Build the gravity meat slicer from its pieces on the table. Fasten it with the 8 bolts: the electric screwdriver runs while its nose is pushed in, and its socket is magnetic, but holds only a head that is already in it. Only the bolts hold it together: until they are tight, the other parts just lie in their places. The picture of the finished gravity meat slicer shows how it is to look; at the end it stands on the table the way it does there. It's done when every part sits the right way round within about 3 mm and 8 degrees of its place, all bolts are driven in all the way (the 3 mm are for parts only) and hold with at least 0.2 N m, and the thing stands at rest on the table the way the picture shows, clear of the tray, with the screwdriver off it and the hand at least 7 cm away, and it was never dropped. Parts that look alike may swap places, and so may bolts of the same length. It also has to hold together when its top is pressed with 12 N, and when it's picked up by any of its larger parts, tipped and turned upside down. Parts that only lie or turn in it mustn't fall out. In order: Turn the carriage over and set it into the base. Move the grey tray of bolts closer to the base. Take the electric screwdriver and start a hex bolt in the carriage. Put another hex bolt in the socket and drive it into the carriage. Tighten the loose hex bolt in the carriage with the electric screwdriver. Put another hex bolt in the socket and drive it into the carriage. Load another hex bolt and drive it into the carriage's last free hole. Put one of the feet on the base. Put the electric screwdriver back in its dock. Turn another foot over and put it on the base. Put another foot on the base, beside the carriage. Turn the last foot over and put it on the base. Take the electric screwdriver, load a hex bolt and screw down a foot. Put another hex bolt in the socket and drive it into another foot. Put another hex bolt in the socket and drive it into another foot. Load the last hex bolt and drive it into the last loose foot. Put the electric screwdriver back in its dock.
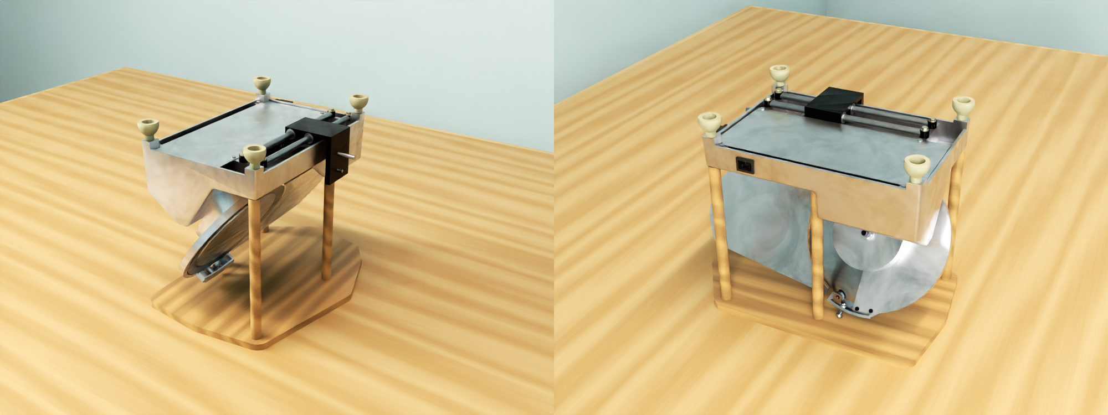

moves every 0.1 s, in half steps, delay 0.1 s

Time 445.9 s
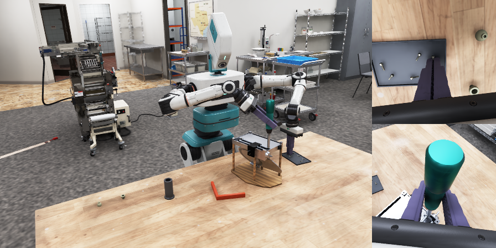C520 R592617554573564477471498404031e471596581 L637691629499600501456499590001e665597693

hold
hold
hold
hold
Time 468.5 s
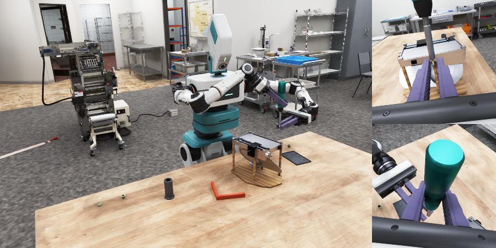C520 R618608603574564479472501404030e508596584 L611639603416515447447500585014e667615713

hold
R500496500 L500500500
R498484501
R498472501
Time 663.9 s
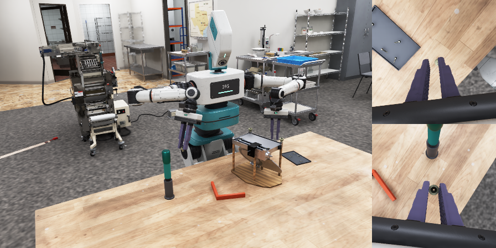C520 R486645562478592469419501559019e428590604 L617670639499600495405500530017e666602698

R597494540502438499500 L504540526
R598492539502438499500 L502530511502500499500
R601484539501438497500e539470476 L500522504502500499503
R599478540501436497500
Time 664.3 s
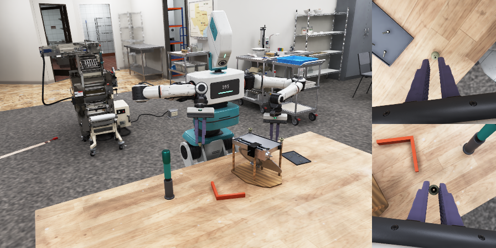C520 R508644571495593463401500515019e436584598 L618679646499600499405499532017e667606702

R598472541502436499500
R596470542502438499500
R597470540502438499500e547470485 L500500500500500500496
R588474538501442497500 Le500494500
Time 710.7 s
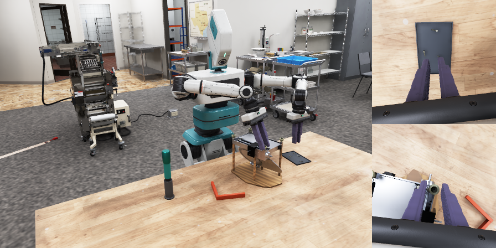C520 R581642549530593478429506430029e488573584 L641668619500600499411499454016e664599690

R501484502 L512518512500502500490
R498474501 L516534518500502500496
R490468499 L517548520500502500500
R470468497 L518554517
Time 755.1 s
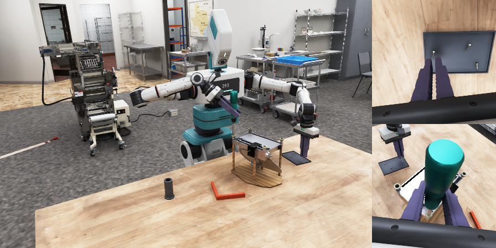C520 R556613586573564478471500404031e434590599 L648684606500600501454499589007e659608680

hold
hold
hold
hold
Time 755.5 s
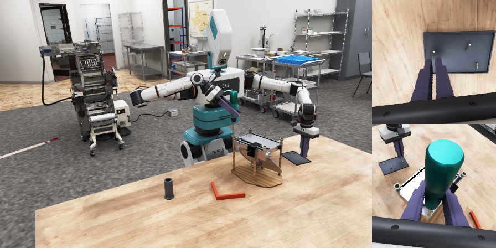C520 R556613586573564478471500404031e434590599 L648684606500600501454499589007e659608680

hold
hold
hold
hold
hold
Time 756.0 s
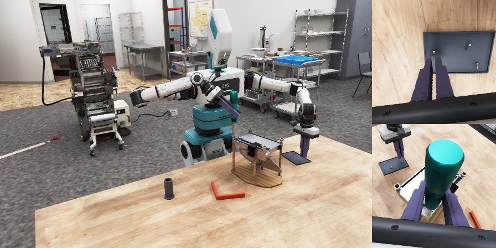C520 R556613586573564478471500404031e434590599 L648684606500600501454499589007e659608680

hold
hold
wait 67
R498498501
hold
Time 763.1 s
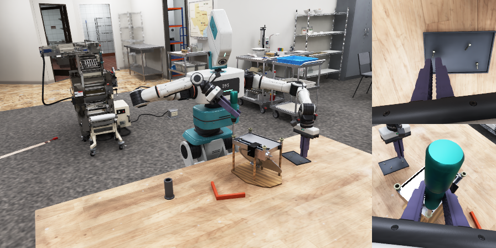C520 R556613586573564478471500404031e434590599 L648684606500600501454499589007e659608680

R497500499
R501500497
hold
R500500500
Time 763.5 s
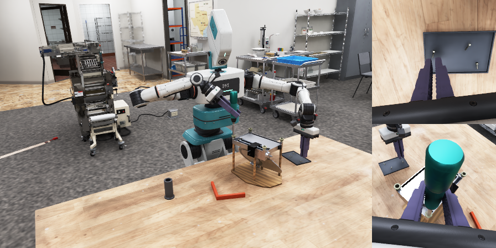C520 R556613586574564478471500404031e434590599 L648684606500600500454499589007e659608680

R498500501
R497500499
R499500498
R503500501
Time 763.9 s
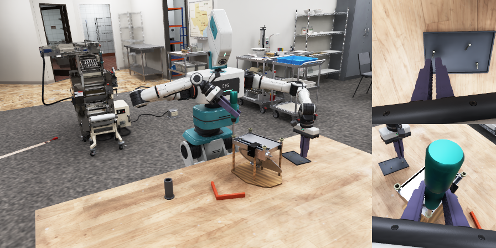C520 R556613586574564478471500404031e433590599 L648684606500600500454499589007e659608680

hold
R498502501500500500500
hold
hold
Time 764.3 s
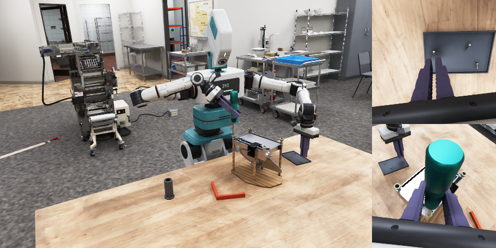C520 R556613586573564478471500404031e434590599 L648684606500600501454499589007e659608680

R501502502
hold
hold
hold
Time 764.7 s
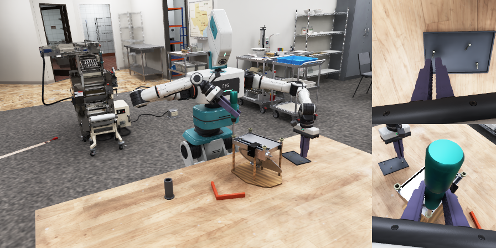C520 R556613586573564478471500404031e434590599 L648684606500600500454499589007e659608680

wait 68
R500504500
R500508500
R500508500
R500508500
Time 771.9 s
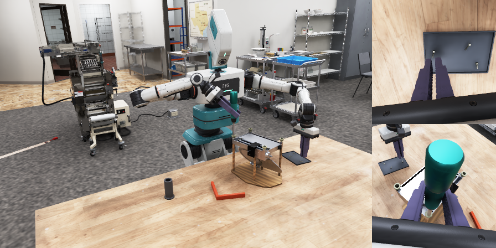C520 R556613586573564478471500404031e433590599 L648684606500600500454499589007e659608680

R502508499
R502508499
R502508499
hold
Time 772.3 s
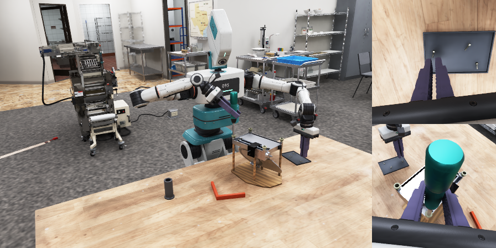C520 R556614586573564478471500404031e434590599 L648684606500600500454499589007e659608680

hold
hold
Re506522494
R500508500
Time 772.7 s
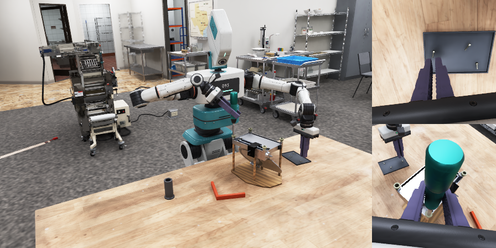C520 R556614586573564478471500404031e434590599 L648684606500600500454499589007e659608680

L499504498500504500500
R500508500 L498510497500512500500
L498520497500518500500
R502510499 L500524496500520500500
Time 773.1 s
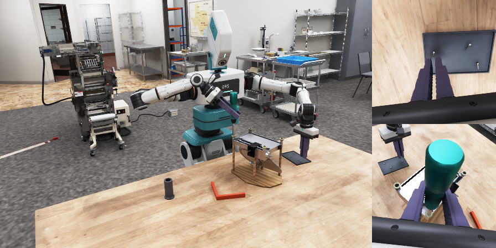C520 R556614586574564478471500404031e434593598 L648685606500600500458499591007e659609679

L500524496500516500500
L498520497
L499514498
L500510500
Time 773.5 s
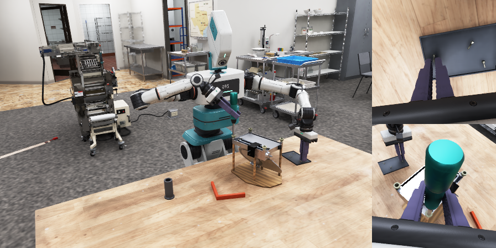C520 R556615586573564478471500404031e434593598 L648690605500600501468499595007e658611678

R502510499
hold
L501500497500500500493
hold
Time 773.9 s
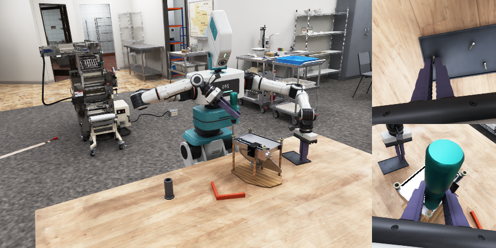C520 R556615586573564478471500404031e434593598 L648691605500600500468499595007e658612678

hold
hold
L500502500
hold
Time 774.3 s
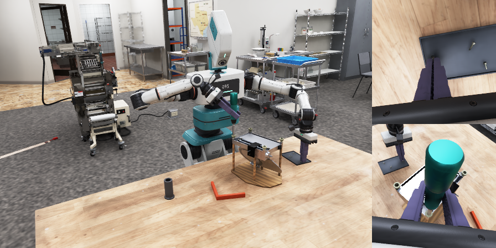C520 R556615586573564478471500404031e434593598 L648691605500600500468499595001e658612678

R500510500
hold
hold
hold
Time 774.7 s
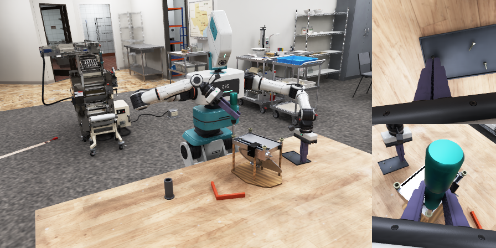C520 R556615586574564478471500404031e434593598 L648691605500600500468500595001e658612678

hold
R502510499
hold
hold
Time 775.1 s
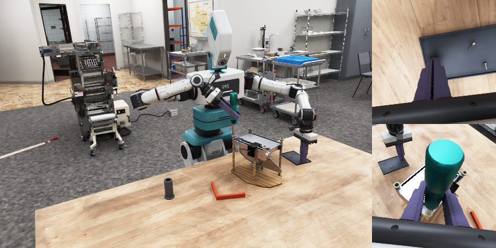C520 R556615586574564478471500404031e434593598 L648691605500600500468500595001e658612678

hold
hold
hold
R502510499
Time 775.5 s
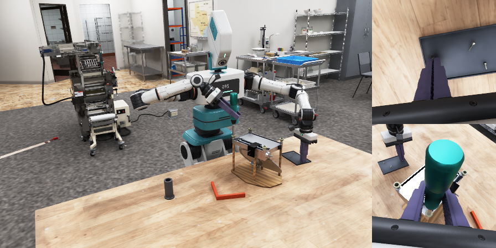C520 R556615586573564478471500404031e434593598 L648691605500600500468500595001e658612678

hold
hold
hold
hold
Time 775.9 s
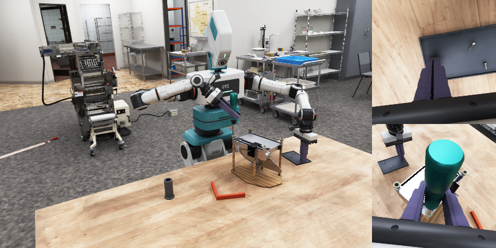C520 R556615586573564478471500404031e434594598 L648691605500600500468500595001e658612678

hold
R500510500
hold
hold
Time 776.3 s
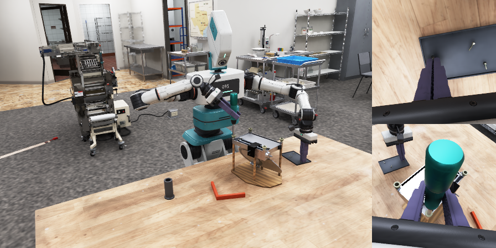C520 R556615586574564479472500404031e434594598 L648691605500600500468499595001e658612678

R502510499
hold
hold
hold
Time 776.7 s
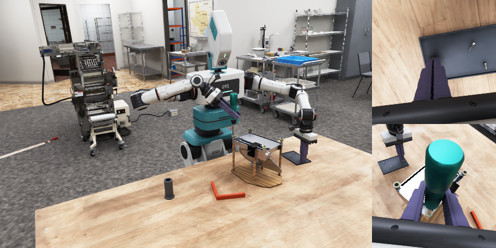C520 R556615586573564478471500404031e434594598 L648691605500600500468500595001e658612678

hold
hold
hold
hold
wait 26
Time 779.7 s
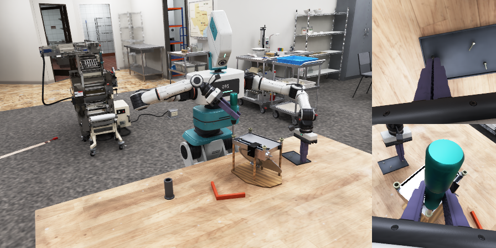C520 R556615586573564478471500404031e434594598 L648691605500600500468500595001e658612678

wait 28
L500500500
R502508499 L500496500
R502504499 L500490500
R501496502 L499478498
R501488502 L498464497499500503500
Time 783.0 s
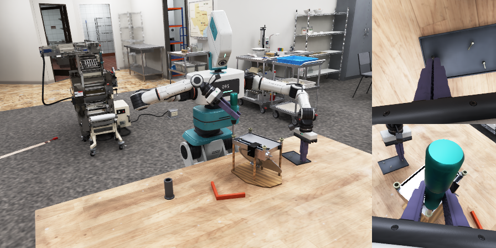C520 R556615586573564478471500404031e434594598 L647689605500600500468499595001e658612679

R501478502 L491448496496498509500
R505464501 L479440496488496519500
R514450503 L463434497480494533500
R527454507 L449436496474492546500
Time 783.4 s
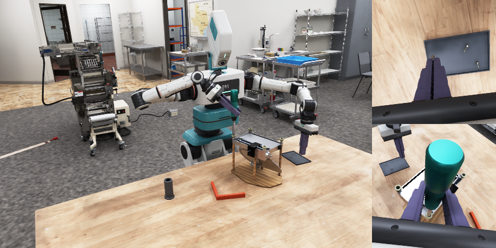C520 R557610586573565478471500404031e436592597 L644677604490599494466502594001e661608682

R549464512 L439436495470490558500
R572472519 L433432498467488565500
R587480524e590464459 L433430498466488567500
R594486525 L435428497467490569500
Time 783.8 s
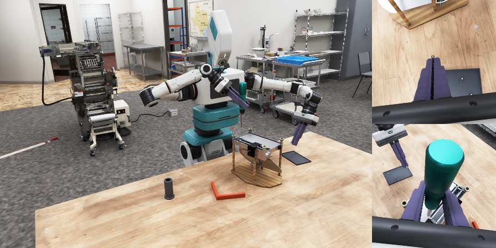C520 R569603589573565479471500404031e448587590 L630663603451582470456507590001e665611697

R594488525 L435424497468492571500
R594488525 L438426498469494568500
R596488523e600472491 L448434499472494562500
R595490522 L460444499477496551500
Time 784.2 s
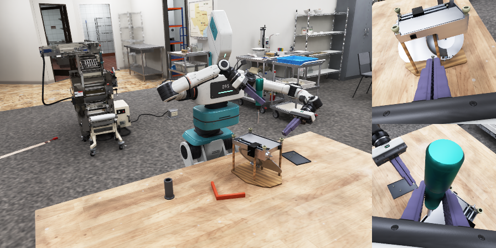C520 R588601594573565478471500404031e471580583 L618649603424545453449504586001e665619710

R593486523 L472460501485498537500
R589486523 L482476501492500521500
R576490522 L492490502496500509500
R559494516
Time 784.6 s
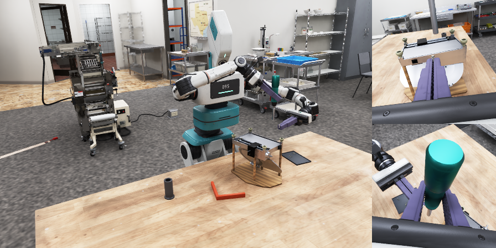C520 R611599600573565478471500404031e492575584 L612639603417516447447500585001e664625714

R536500509
R518504503
R507504500
R503502501
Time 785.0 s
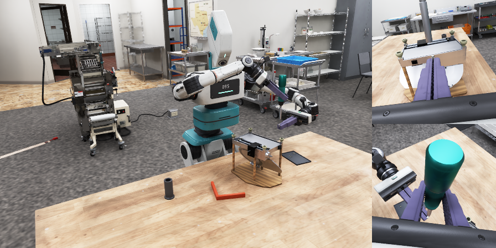C520 R618599602573564478471500404031e501574586 L611639603417515447446499584001e663626714

hold
R498500501
hold
hold
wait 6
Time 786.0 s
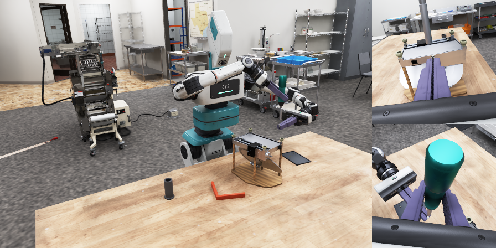C520 R618600602573564478471500404031e502574586 L611639603416515447446499584001e663626714

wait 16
R498502501
R496510500e495498499
R496516500
R496518500
R496518500
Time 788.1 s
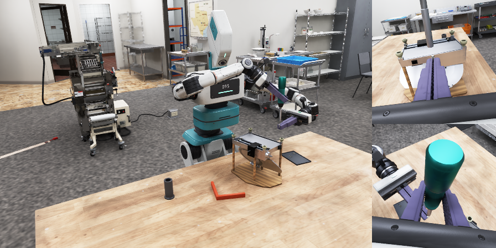C520 R618602602573564478471500404031e501574586 L611639603417515447446500584001e663625714

R498514501
R500510500
R501510502
R501512502
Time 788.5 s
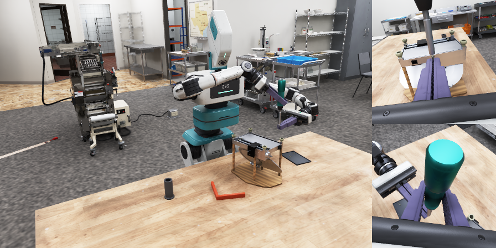C520 R617606602573564478471500404031e500576585 L611639603416515447446499584001e663625714

R499512503
R498512501
R500510500
R500510500 L499492498
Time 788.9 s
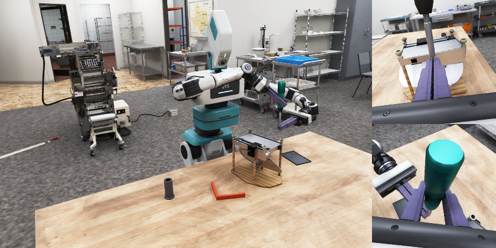C520 R618607602574564478471500404031e500577585 L611640603417516447446499584001e663625714

hold
hold
hold
R500504500 L498496501
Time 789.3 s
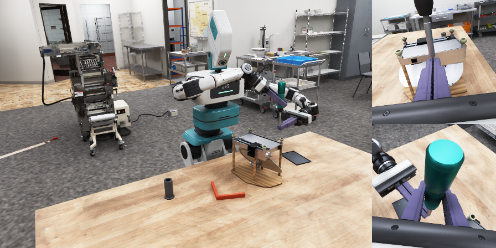C520 R618608602574564478471500404031e501578585 L611640603417517447446499584001e663625714

R501500502
R501496502
R503494501
R500500500500500500500 L500502500500500500500
